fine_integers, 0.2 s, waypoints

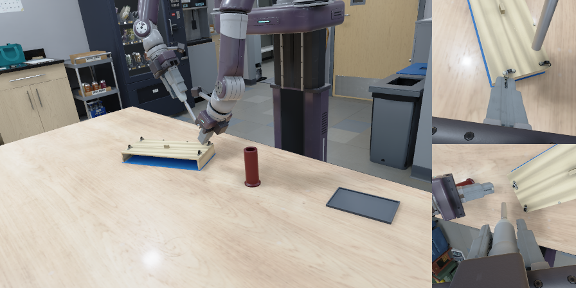R 433 -65 246, -8 49 -87, 7 -87 -50, 36. L 447 54 112, 0 -62 -79, -100 0 0, 2. Base. Camera 1031 804 487, -59 -70 -39, -73 67 -10
43262,-6478,24626,-26212,-1219,761,3565,44717,5378,11203,18382,-18387,6410,167,0,0,0

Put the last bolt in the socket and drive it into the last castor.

43584,-7394,25175,-25076,-360,344,0,43681,6502,12299,18220,-18170,6524,46,-2,12,1
